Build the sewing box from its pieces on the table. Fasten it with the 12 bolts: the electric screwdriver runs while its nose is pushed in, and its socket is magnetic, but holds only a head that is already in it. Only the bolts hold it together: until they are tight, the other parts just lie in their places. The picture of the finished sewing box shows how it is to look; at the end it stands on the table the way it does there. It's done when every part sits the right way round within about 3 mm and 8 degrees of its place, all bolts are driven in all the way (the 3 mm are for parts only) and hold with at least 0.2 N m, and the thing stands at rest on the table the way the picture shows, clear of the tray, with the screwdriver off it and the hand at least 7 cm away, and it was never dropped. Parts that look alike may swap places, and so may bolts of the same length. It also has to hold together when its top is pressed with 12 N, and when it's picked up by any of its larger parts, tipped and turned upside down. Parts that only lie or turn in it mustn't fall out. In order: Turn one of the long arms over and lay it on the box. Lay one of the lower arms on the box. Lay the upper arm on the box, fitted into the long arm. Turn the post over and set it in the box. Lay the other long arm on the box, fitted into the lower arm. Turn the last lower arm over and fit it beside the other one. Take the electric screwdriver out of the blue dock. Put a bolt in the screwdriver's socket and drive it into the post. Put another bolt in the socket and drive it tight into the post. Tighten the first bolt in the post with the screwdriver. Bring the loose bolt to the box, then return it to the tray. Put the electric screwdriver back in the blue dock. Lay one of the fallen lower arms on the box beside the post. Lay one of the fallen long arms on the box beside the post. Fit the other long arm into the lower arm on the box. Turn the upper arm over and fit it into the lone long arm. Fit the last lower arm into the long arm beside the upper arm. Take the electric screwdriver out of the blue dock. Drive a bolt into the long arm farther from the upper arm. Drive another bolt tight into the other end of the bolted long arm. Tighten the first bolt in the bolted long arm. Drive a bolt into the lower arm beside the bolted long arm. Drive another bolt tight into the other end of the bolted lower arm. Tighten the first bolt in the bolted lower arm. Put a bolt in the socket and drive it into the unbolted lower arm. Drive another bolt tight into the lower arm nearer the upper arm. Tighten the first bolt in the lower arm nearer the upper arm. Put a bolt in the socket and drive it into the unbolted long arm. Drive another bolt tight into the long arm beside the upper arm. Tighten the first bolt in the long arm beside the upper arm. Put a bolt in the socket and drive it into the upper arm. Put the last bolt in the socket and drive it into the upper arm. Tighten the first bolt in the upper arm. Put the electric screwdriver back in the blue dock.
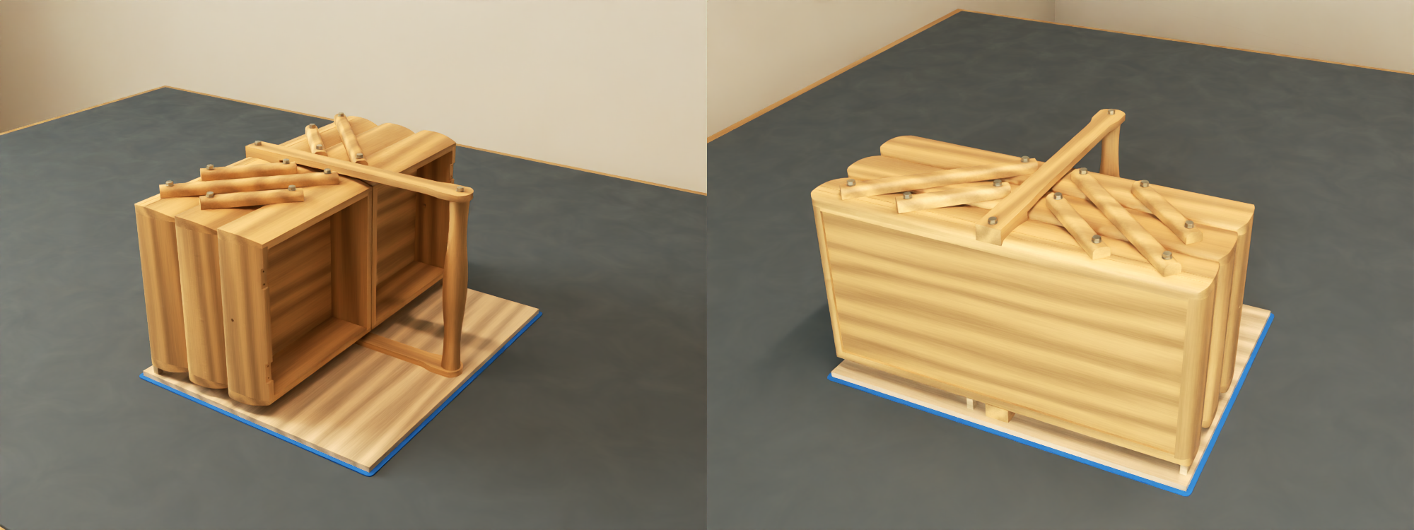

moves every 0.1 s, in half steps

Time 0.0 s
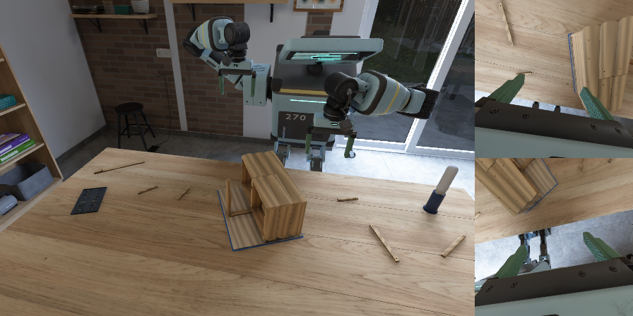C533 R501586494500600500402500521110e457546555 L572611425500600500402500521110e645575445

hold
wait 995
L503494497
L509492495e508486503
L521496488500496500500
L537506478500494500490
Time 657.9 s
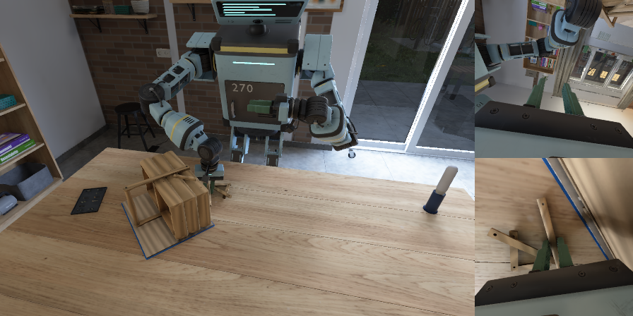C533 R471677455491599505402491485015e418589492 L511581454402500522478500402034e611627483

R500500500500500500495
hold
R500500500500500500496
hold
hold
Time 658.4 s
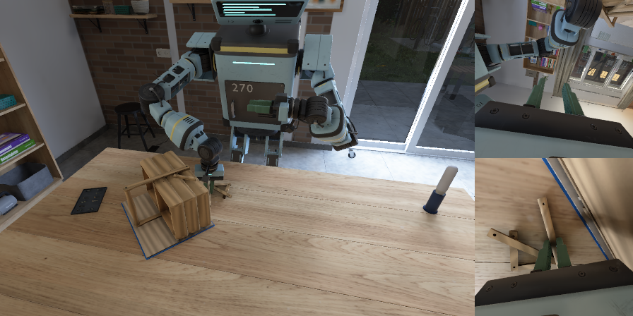C533 R471677455490599506402491485012e418589492 L511581454402500522478500402034e611627483

hold
hold
hold
hold
hold
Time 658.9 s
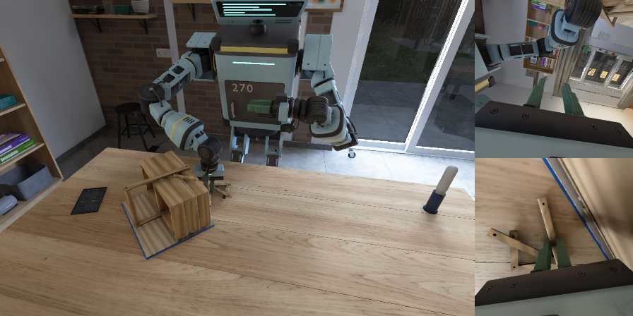C533 R471677455490599505402491485012e418589492 L511581454402500522478500402034e611627483

hold
hold
hold
R500500500500500500505
hold
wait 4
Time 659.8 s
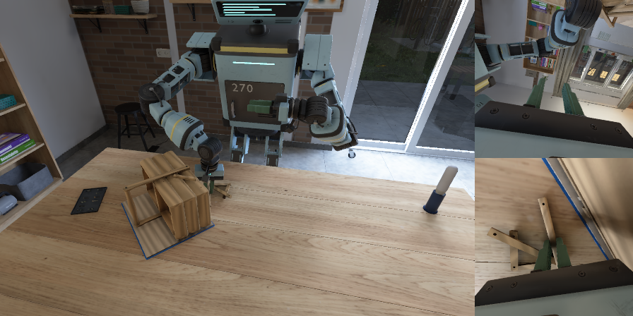C533 R471676455490599505402491485011e418588492 L511581454402500522478500402034e611627483

R500498500
R501492501
R501480501
R503466503
R504450507500502500500
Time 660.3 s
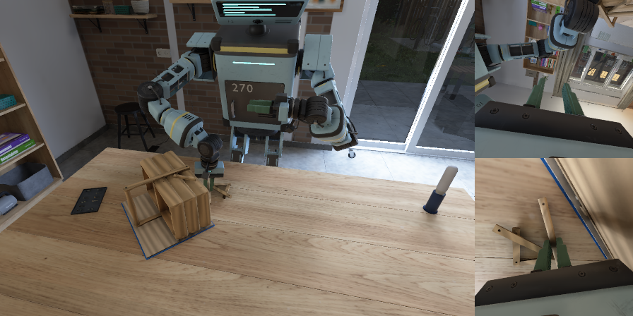C533 R471672455491599505401491485011e417586492 L511581454402500522478500402034e611627483

R501434513499504499500
R495420518499508496500
R492408524499510496500e464446515
R488404525499510499500
R481402524499510499500
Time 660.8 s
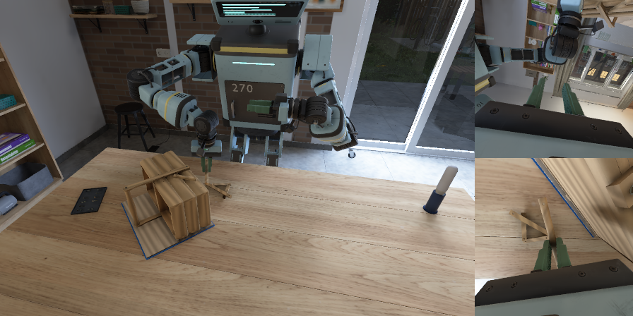C533 R470650461493600503401494492011e409574495 L511581454402500522478500402034e611627483

R470404523499510496500
R460410522499510496500
R450420517500510497500
R438428507500510497500
R427448493499510496500
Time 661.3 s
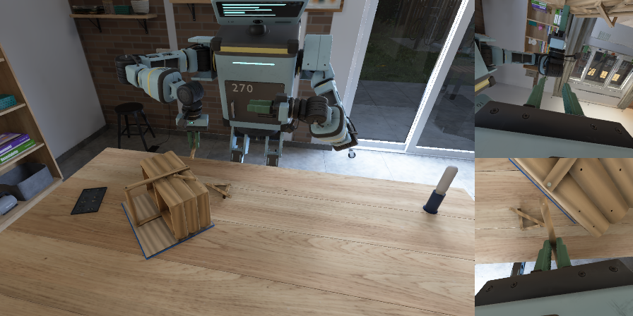C533 R458626465497600502400497502011e396563507 L511581454402500522478500402034e611627483

R418472479497510497500
R417498466499510499500e478496535
R422520453499510499500
R433534451499510499500
R450542457499508499500
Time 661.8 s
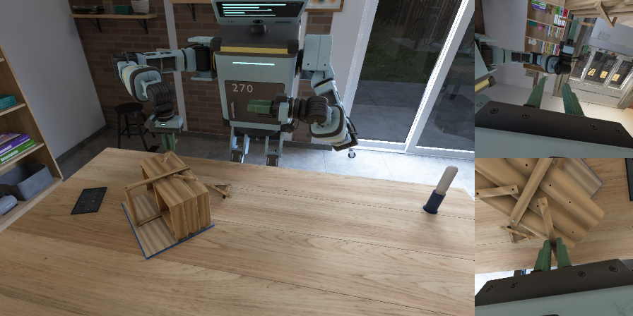C533 R437626455500600502401500511011e390563515 L511581454402500522478500402034e611627483

R470536468497506500500
R486524483
R494512494
R497506497
hold
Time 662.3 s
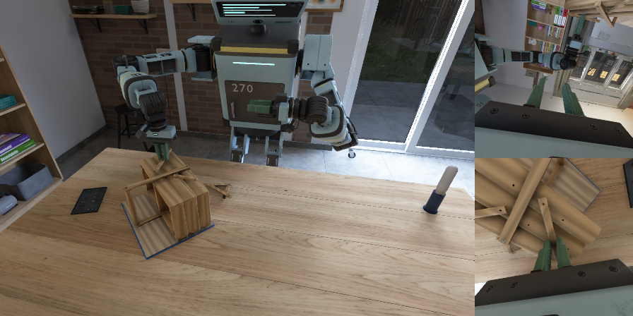C533 R432632450500600500401500514011e391566515 L511581454402500522478500402034e611627483

hold
hold
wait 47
R501500501
R503502500
R504506499
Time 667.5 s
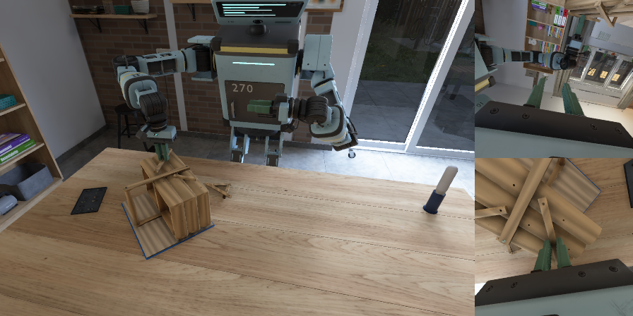C533 R433633450500600500401500514011e391566514 L511581454402500522478500402034e611627483

R507508499
R507508499
R507508499
R504508499
R503508500
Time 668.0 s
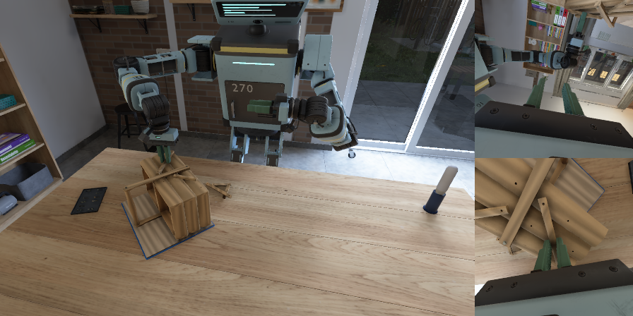C533 R435635450500600500401500514011e392567513 L511581454402500522478500402034e611627483

R500506500
R500506500
R500506500
hold
R500504500500500500500
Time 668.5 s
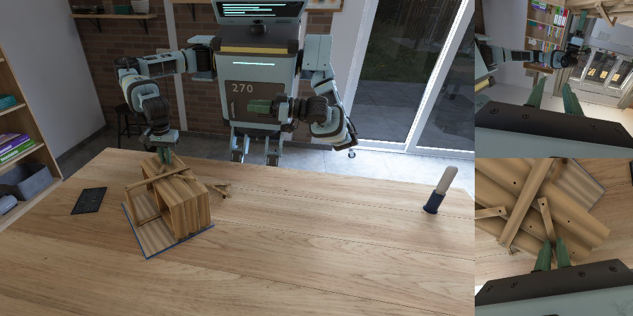C533 R435636450500600500401500514011e392567513 L511581454402500522478500402034e611627483

R500500500
hold
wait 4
R500500500500500500514
R500500500500500500509
hold
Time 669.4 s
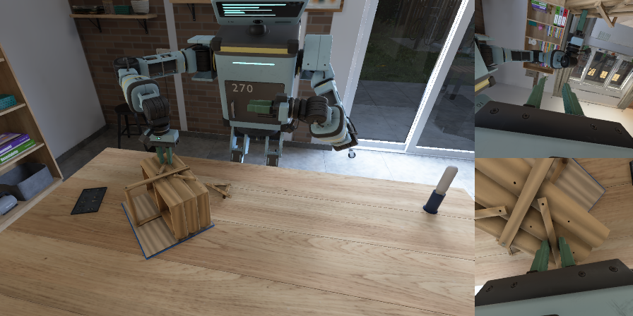C533 R435636450500600500401500514020e392567513 L511581454402500522478500402034e611627483

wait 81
R500498500
R500492500
R499484501
R497470500
R492456500
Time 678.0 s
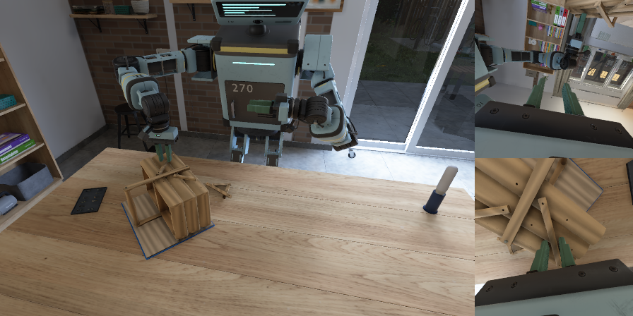C533 R434632450500600500401500514020e391566514 L511581454402500522478500402034e611627483

R480442500
R467434501
R453428503
R445430506
R442436506
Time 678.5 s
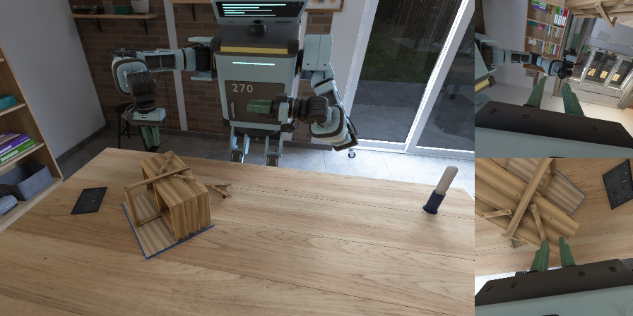C533 R424614450500600500401500514020e388560519 L511581454402500522478500402034e611627483

R449450505
R463466502
R480480500
R492492500
hold
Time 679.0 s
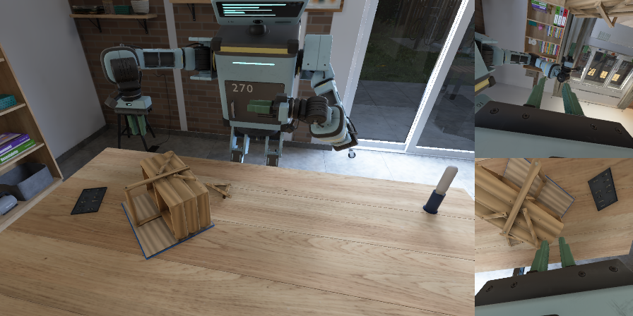C533 R416606451500600500401500514020e387557522 L511581454402500522478500402034e611627483

hold
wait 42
L497502500497500500500
L494506500494500500500
L492510500490502498500
L489512500484502498500
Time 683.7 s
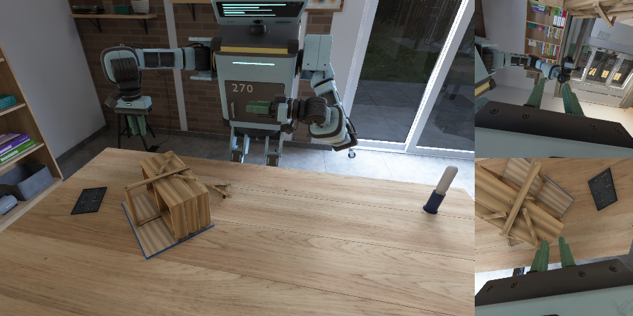C533 R416606451500600500401500514020e387557522 L510582454403502522478496403034e610627483

L486516500482502498500
L482522501477504497500
L479526501473506498500
L476530501468508498500
L473532504465508498500
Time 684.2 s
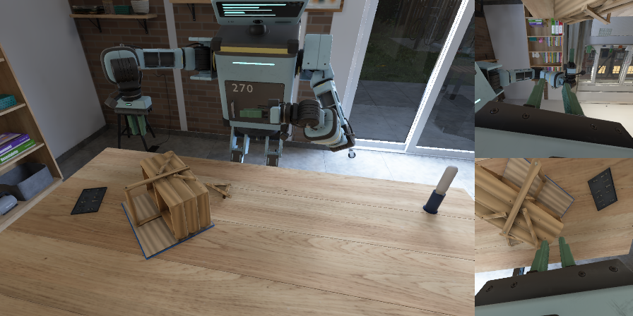C533 R416606451500600500401500514020e387557522 L504588454404510525473474407034e606627481

L472536505460510496500
L470540506458512496500
L469542505455514496500
L467546506452516496500
L467550506449520496500
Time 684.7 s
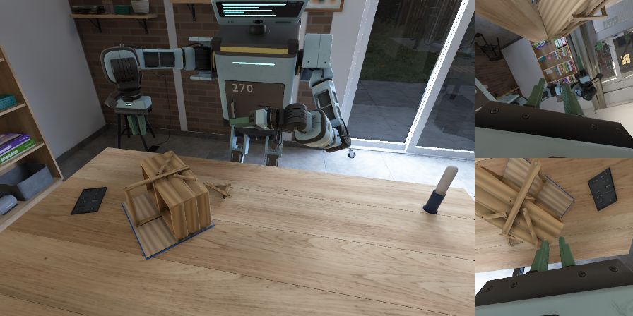C533 R416606451500600500401500514020e387557522 L496599456408525530461441430034e600626477

L467552509449524496500
L469556511446526496500
L470556509443528496500
L473560509441532496500
L476560509442536497500
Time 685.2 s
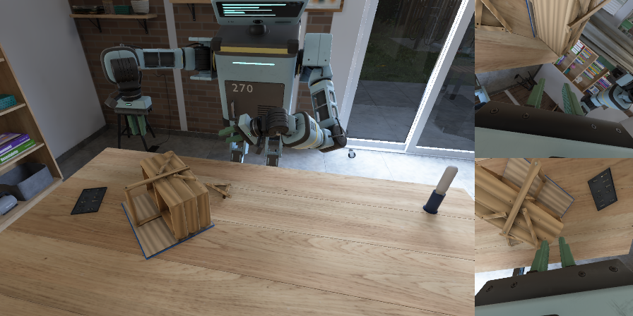C533 R416606451500600500401500514020e387557522 L487614458418546535446418480034e593623473

L479562509443540496500
L480560508443542496500
L484560507442546495500e466486488
L489560505445548495500
L493558504446550493500
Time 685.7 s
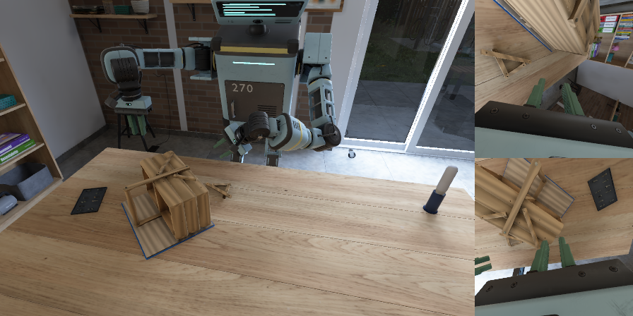C533 R416606451500600500401500514020e387557522 L482631461436569535448428547034e585619469

L497558500449552491500e469484488
L500554497452556491500
L502552493455556491500e471484490
L504548490458556491500
L509544489461556488500e473486492
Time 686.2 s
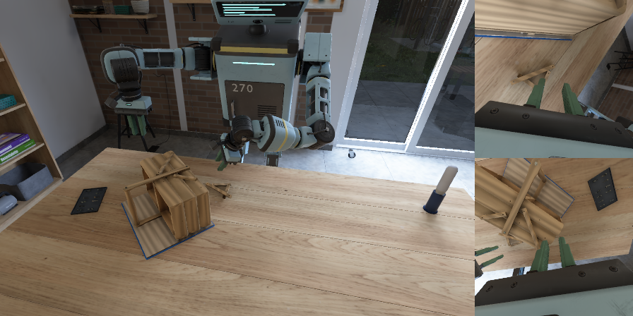C533 R416606451500600500401500514020e387557522 L483646460460588527481463591034e577614466

L510538487463554488500
L512536486468552487500
L512530483471550487500e476484495
L513526482475548485500
L515522480476546484500e480488497
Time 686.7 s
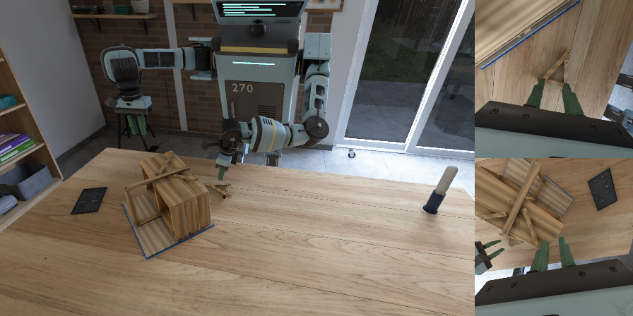C533 R416606451500600500401500514020e387557522 L486656455483598514526491596034e570610464

L515520480478542485500
L513516482480538485500
L510510482485534487500e484490498
L512510483488530487500
L510510485489526488500
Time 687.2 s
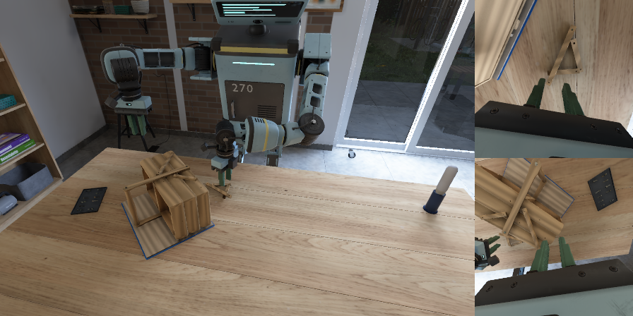C533 R416606451500600500401500514020e387557522 L490660451499600501557500582034e566607463

L509506486490520490500
L507504490495516491500e491498503
L504502493496512493500
L501502496496508496500
hold
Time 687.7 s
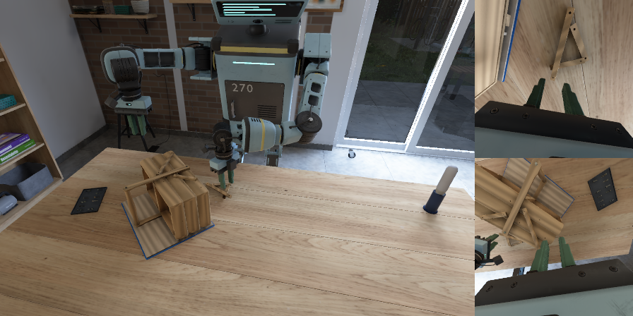C533 R416606451500600500401500514020e387557522 L491661448506600494568500573034e564606463

L501500499500502500500
hold
hold
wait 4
L500500500500500500503
hold
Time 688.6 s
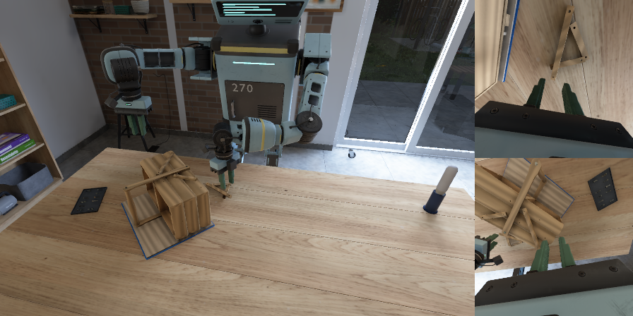C533 R416606451500600500401500514020e387557522 L492661448506600494569500572037e564606463

L500500500500500500495
hold
L500500500500500500495
hold
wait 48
L500502500500500500503
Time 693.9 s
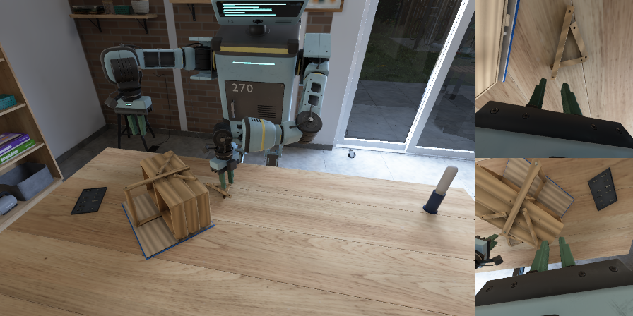C533 R416606451500600500401500514020e387557522 L492661448506600494569500572030e564606463

L500508500
L500516500500500500495
L500528500
L501538499500500500495
L501540499
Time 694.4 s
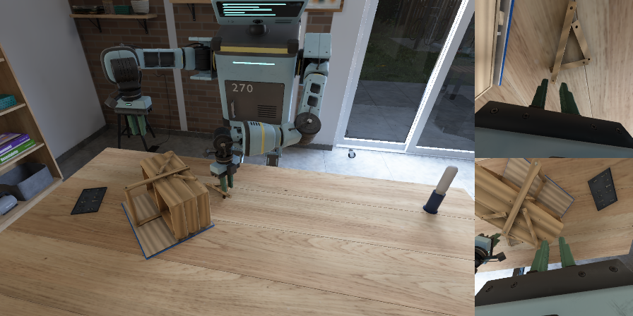C533 R416606451500600500401500514020e387557522 L492668447506600495569499572024e564609465

L501534499
L501526499
L501520499500500500497
L501514499500500500507
L500510500
